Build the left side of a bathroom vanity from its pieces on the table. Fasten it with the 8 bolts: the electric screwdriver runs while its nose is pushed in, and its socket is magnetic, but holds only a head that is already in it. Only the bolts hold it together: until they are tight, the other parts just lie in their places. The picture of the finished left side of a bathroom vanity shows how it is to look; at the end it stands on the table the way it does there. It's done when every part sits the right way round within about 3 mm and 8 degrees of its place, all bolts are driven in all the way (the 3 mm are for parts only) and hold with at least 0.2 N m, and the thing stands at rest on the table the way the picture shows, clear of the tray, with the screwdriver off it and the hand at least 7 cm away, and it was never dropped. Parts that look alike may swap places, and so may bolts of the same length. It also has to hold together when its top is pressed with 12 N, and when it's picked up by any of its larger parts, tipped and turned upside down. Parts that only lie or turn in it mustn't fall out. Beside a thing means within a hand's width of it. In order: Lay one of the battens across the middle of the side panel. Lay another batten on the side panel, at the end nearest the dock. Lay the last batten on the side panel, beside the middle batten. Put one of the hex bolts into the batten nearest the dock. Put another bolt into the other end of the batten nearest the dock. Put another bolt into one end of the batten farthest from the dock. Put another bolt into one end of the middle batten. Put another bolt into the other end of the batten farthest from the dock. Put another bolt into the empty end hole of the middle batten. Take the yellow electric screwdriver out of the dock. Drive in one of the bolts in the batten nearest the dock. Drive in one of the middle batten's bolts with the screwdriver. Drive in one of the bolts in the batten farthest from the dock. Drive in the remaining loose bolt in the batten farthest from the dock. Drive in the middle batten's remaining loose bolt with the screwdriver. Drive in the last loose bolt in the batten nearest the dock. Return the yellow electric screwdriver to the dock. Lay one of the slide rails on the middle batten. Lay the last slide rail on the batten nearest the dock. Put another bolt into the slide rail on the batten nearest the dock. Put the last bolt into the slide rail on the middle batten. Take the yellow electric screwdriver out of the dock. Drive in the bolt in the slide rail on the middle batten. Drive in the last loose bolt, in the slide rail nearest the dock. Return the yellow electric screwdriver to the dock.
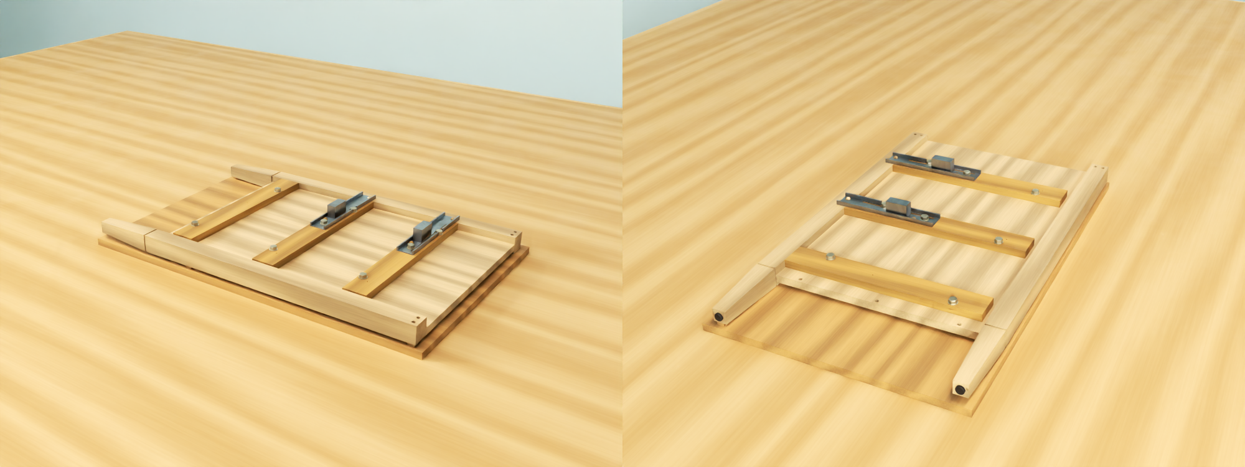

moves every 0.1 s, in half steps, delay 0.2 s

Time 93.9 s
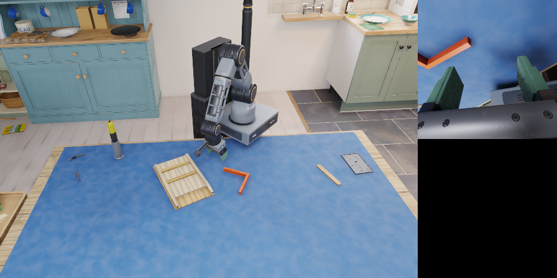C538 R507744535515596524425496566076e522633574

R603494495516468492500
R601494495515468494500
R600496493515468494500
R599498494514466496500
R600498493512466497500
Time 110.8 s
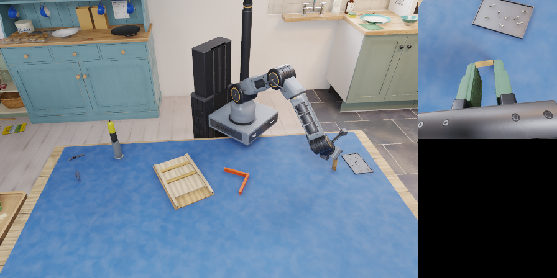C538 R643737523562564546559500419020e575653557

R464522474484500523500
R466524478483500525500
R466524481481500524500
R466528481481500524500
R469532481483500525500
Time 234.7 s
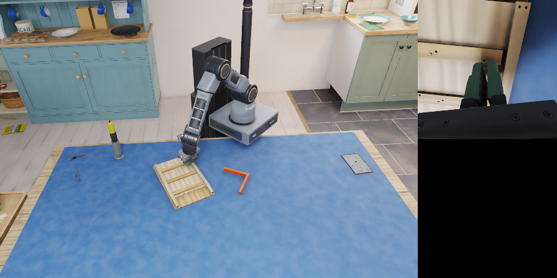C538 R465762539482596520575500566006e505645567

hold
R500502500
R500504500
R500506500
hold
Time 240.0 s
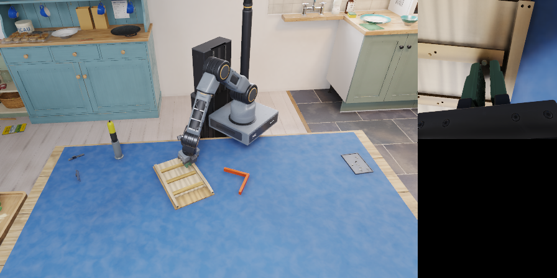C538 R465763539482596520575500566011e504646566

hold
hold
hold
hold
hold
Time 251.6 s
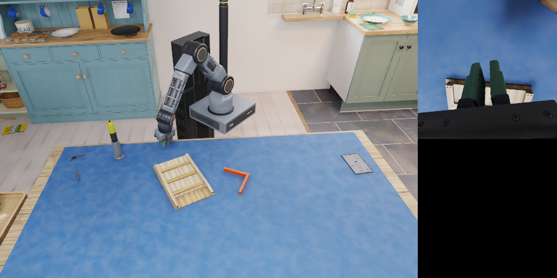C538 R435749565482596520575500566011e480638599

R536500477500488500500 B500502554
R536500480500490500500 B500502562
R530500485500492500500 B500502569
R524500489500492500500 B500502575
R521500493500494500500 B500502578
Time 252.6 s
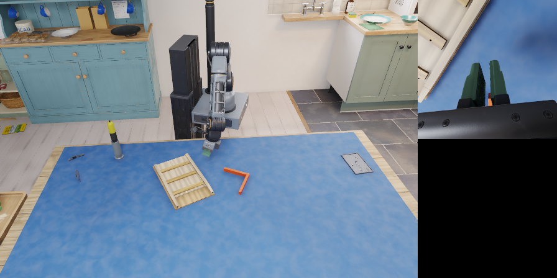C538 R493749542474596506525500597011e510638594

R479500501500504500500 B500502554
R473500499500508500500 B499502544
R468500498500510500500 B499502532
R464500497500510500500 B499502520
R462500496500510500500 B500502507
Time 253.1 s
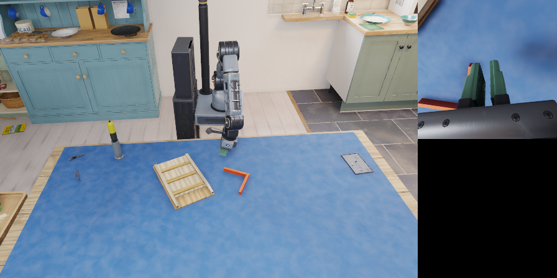C538 R510749543473596502509500600011e520638597

R460500496500510500500 B504502494
R456500498500512500500 B511502481
R454498500500512500500 B519502465
R450498502500514500500 B526501448
R449500503500514500500 B533500433
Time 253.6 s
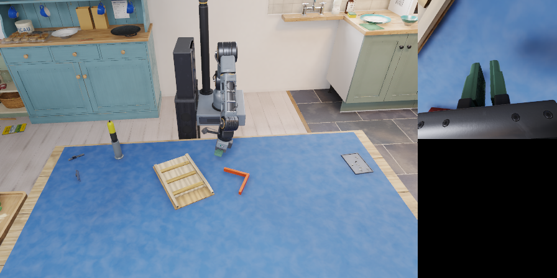C538 R504749542474596505517500598011e518638596

R449500506500514500500 B539498421
R457500509500512500500 B543497414
R467500510502510501500 B546496411
R479500507502506501500 B549496409
R488500503499504502500 B551495409
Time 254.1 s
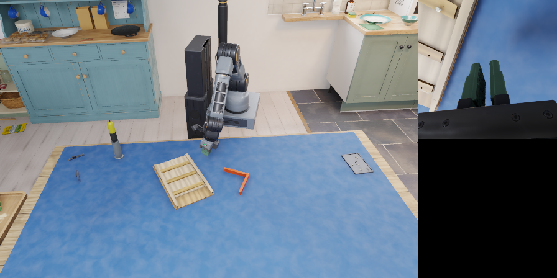C538 R488749546477596513549500587011e519639593

B551495410
R498500499500500500500 B549495414
R505500494500498500500 B545495421
R511500489500496500500 B542496429
R516500482500494500500 B536496440
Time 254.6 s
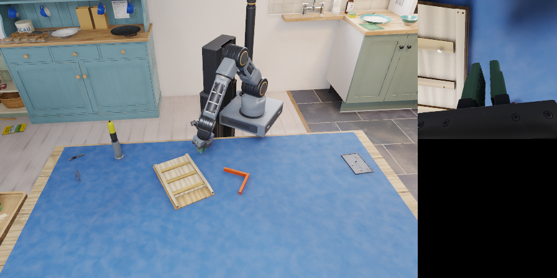C538 R482749551482596520574500567011e527639586

R521500476500492500500 B530497451
R521500476500490500500 B523497463
R527500473500488500500 B516498478
R530500468500488500500 B508498490
R531500471500488500500
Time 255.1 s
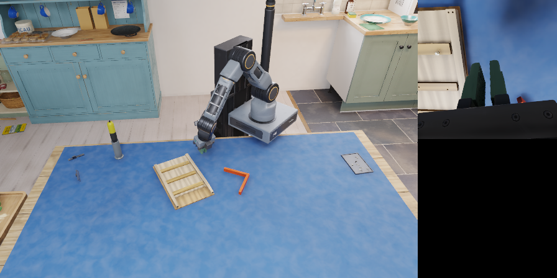C538 R485749549484596522582500558011e534639578

R526500477500490500500
R517500485
R509500492500498500500
hold
R500500500
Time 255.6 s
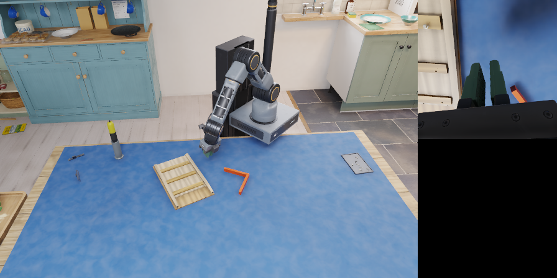C538 R492749542482596521577501564011e538639574

hold
hold
hold
hold
B500500500
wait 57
R506494499498500499500
R517486498497500498500
R535480497493500492500
R556480501493500487500
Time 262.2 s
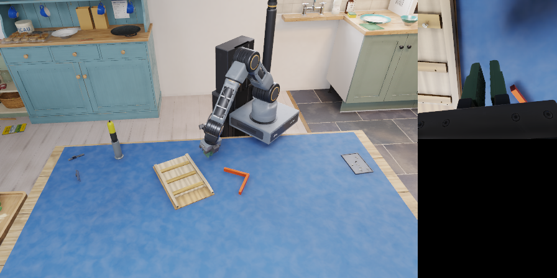C538 R492749542483596520577500564011e538638575

R574482500491502480500
R588482498490502474500
R597482497488500470500
R605484496486500469540
R608488496486500469540
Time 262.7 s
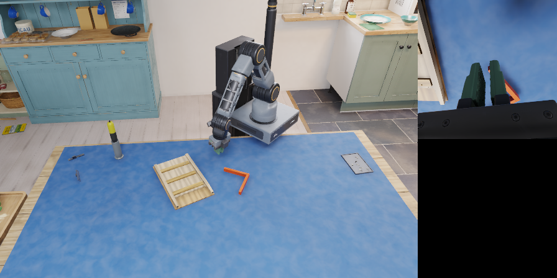C538 R505745542494599514578496563011e545632580

R609490497488500467540
R606492497488500467540
R606496497486500469540
R605498499486498469533
R604498501488496470500
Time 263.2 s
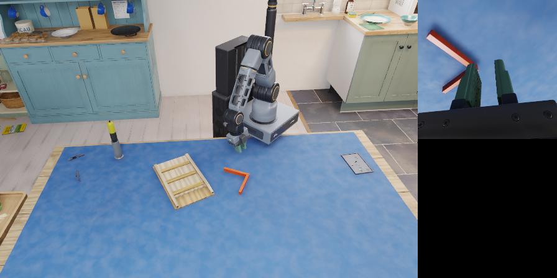C538 R536741541523597502574481565027e554628585

R605498499488496470500
R607498500490496471500
R606500502488496473500
R604500501489494476500
R602502499490492477500
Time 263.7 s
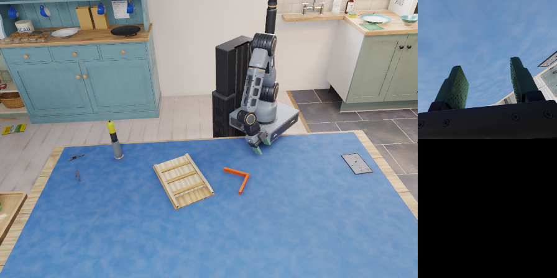C538 R561741540545589493567471569060e559626586

R602504499489490479500
R604504498488490480500
R603500495489488481500
R605500493490488484500
R603504495488488486500
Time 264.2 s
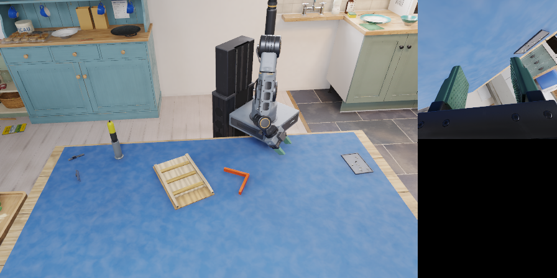C538 R591741540564576489554466577060e565627581

R602506499486488486500
R605508499484488488500
R608508499486490489500
R608508499485490490500
R604508501482492491500
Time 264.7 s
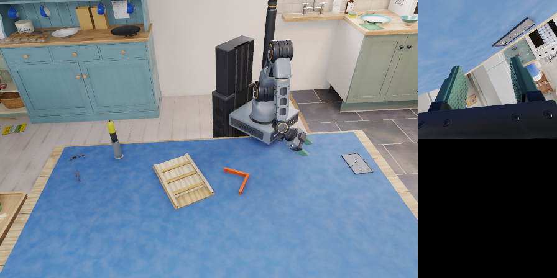C538 R619742539574566488541469586060e577631574

R602510504482494491500
R603512502482494491500
R603510502482496491500
R602514499482498494500
R602518497482498494500
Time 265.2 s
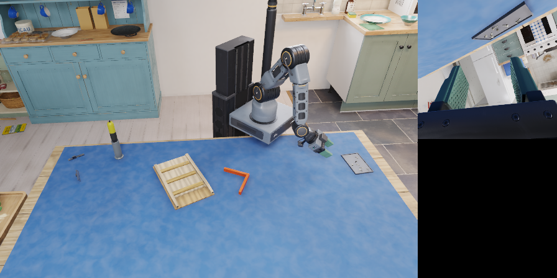C538 R646745538580558485532480593060e593636571

R599522494482500494500
R593524495482502494500
R581524498485502496500
R567526499487502497500
R551528500491502498500
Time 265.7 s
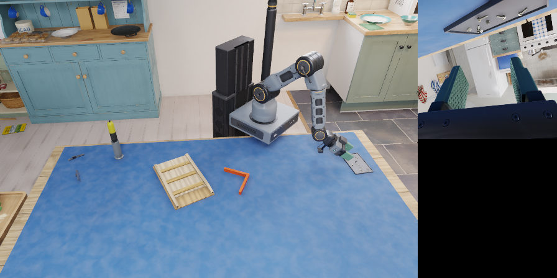C538 R672750537583550476531493595060e610645570

R538530500493502499500
R524528501497502500500
R512524501
R504516501
hold
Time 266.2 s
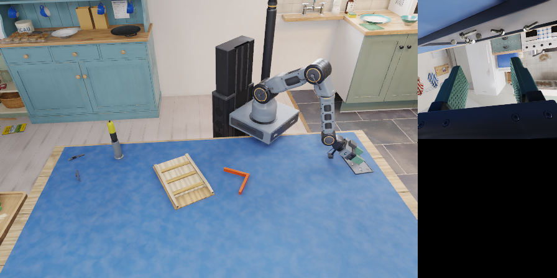C538 R685757537583547471532500595060e620654570

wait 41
R500500500500500500460
R498502499500500500460
R498504499500500500460
R497508498500502500500
R497510498500502500460
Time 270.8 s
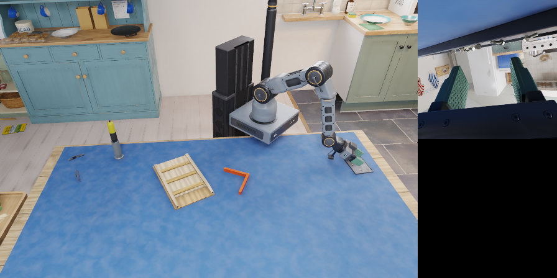C538 R685759537583548471533500595060e621656570

R500510497500502500466
R500510497
R497512500
R497510500
R500506500
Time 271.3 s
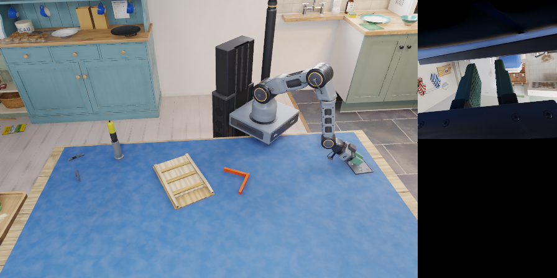C538 R685762536583548470534500594018e622658569

R500504500
R499506502
R498508499
R498510499
R498508499
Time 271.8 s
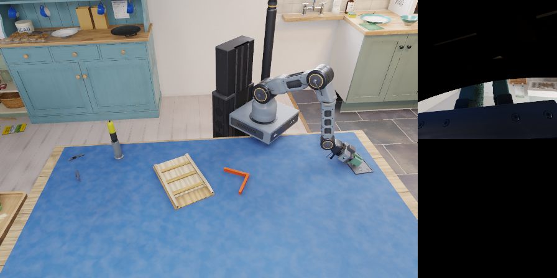C538 R685764537583548470534500594015e623659568

hold
R500506500
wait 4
R500504500
R499500502
R499498502500500503485
hold
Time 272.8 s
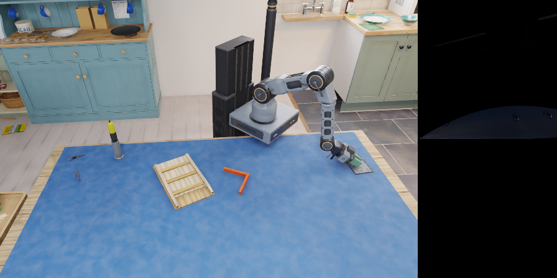C538 R685764536583547470534500594015e623661568

hold
hold
hold
hold
hold
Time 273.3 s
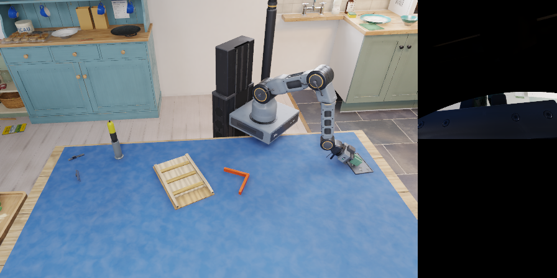C538 R684764536583548470534500594006e623660568

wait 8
R500498500
R500488500
R496472499
R480458499502502501500
R463452499503502505500
R442452500504502508500
R424456499506502512500
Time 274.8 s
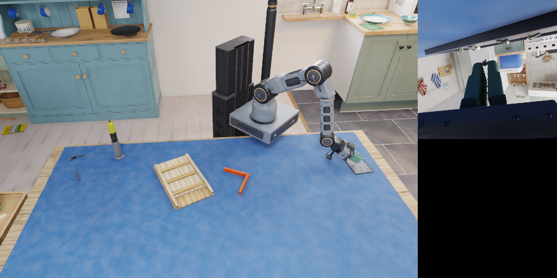C538 R682758536582549470535500594006e620655569

R411464496507502513500
R404470493509502515500
R397476492508502516500
R393478494508502516500
R393482497508502516500
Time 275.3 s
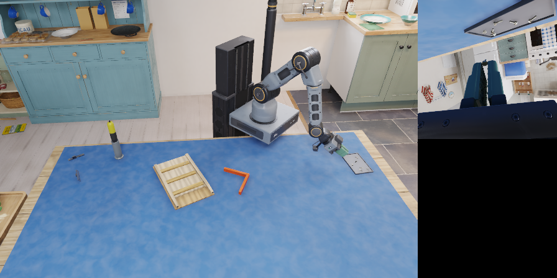C538 R660747536575559472536498593006e605640573

R393486497508502516500
R393488497508502516500
R393486497509504515500
R396488497509504515500
R397492495508502516500
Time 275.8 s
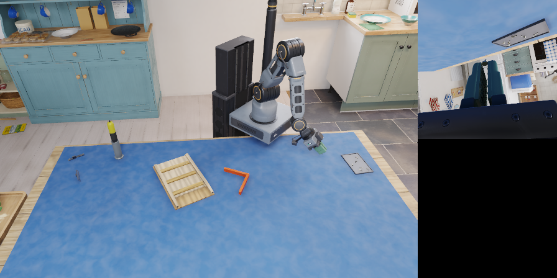C538 R631743535566571475539497592006e587630578

R394492493508502516500
R391490493509502517500
R389492492509502517500
R389494492509504517500
R389496492508504516500
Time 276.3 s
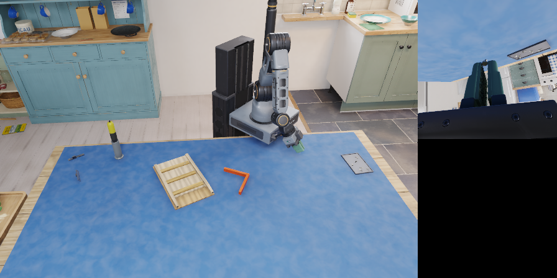C538 R603740534555581479541496591006e574626585

R391494493506502518500
R391496496509502517500
R388498496509504517500
R387500498509502517500
R386498496509502517500
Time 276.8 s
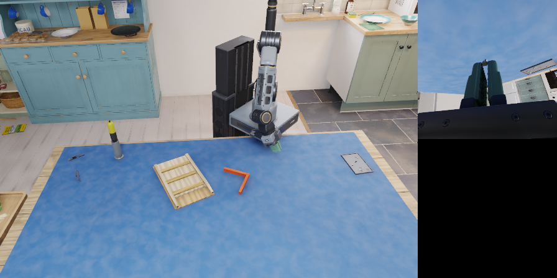C538 R574738533542589484544496590006e566625588

R388498493509502517500
R389500492508504516500
R391504493508504516500
R393506494509502517500
R392504498509502517500
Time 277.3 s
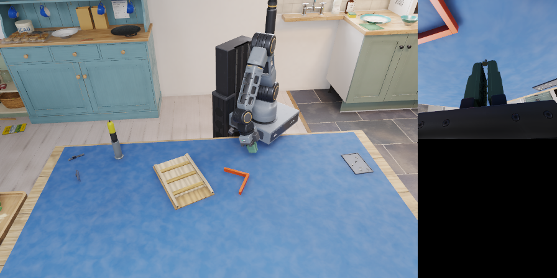C538 R548738533530595489547496588006e558626587

R390502500509502517500
R390504500508502516500
R390506497508502516500
R390508494509504517500
R389510492509504517500
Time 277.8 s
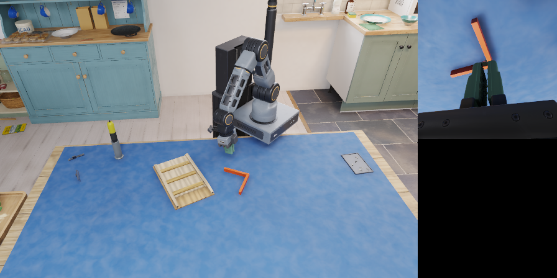C538 R516739533514599496550496587006e548630582

R388512493506502518500
R387510495506502518500
R391508496509502517500
R394510495509502517500
R394512495508502516500
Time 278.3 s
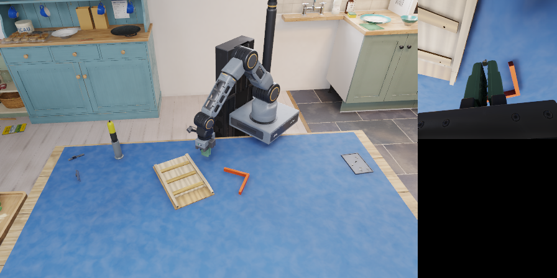C538 R487741532500600503552497585006e536638577

R394512495508502516500
R398516493508502516500
R404518493508502516500
R415520494506502515500
R427522496504502511500
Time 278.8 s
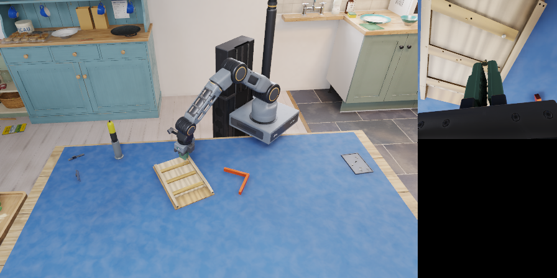C538 R463744531488599510554498584006e524651572

R441524497504502508500
R456524498504502508500
R473524499
R489524501
R496516502
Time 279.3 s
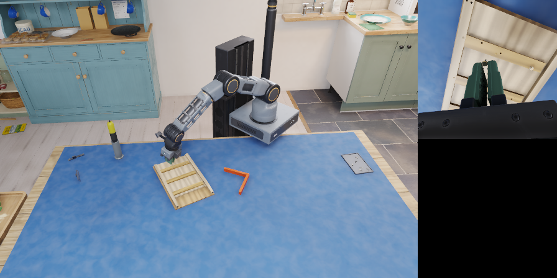C538 R445749530479597515556499583006e516664569

hold
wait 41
R500502500
R496514499
R493528499500498500500
R492536501
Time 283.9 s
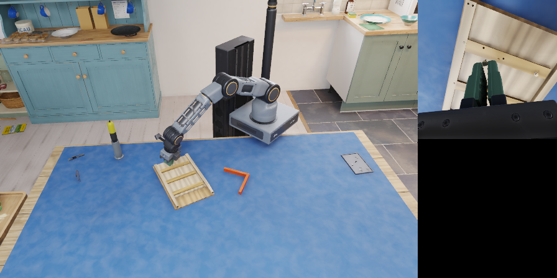C538 R443753531478596515556500583006e514667569

R492534501
R494526501
R499518502
R500508500
hold
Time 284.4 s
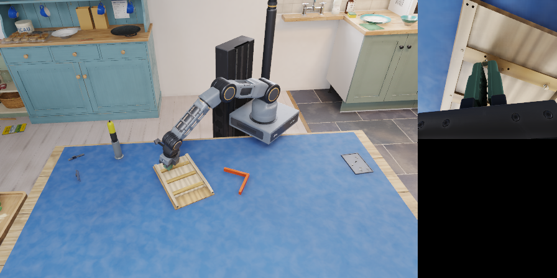C538 R441760531478596515555499583006e512673568

hold
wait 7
R499502502
R497502500
R496504502
R497504500
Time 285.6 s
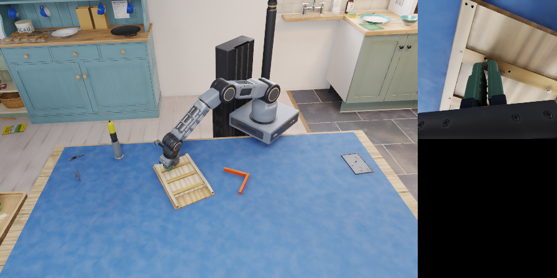C538 R441762531478596515555500583006e512673567

R497504500
R497504500
hold
hold
hold
